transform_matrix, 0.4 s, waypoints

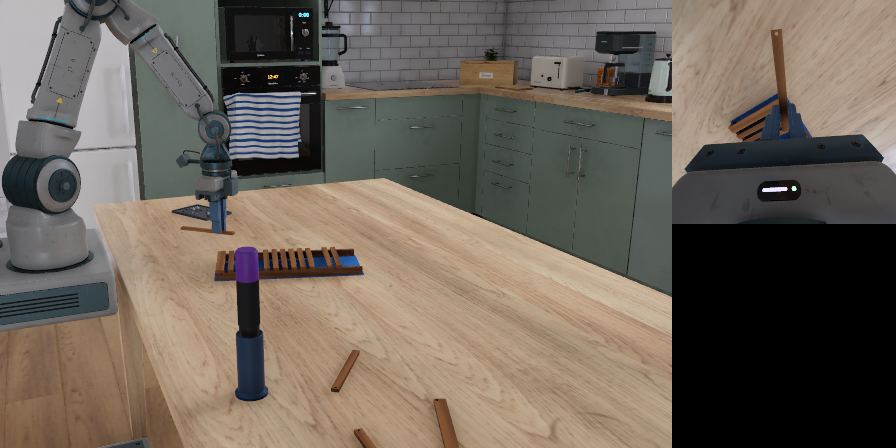R 415 36 80, 0 1 -100, 68 74 0, 11. Base. Camera 53 -1487 513, 38 89 -27, 92 -39 0
matrix: -0.735 0.678 -0.001 0.415 0.678 0.735 0.005 0.036 0.004 0.003 -1.000 0.080; gripper: 0.011
base: 0.000 0.000 0.000

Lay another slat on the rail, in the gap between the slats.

matrix: -0.334 0.943 -0.005 0.436 0.943 0.334 0.002 -0.016 0.003 -0.004 -1.000 0.080; gripper: 0.009
